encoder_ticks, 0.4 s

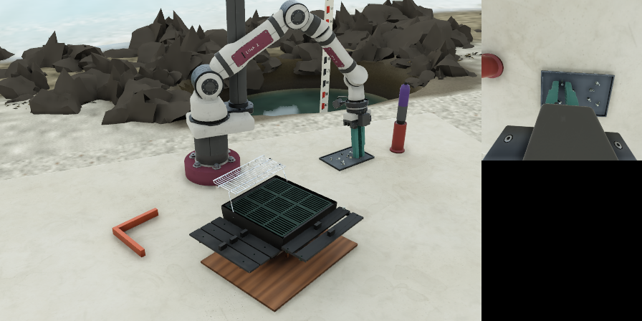R joints -86 51 91 -27 43 73, 71 458 19, 16 4 -99, 24 -97 0, 12. Camera 1349 -300 773, -85 24 -47, 29 96 -3
1069,2623,3079,1742,2534,2882,12

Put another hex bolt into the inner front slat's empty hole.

1070,2628,3078,1743,2528,2885,12
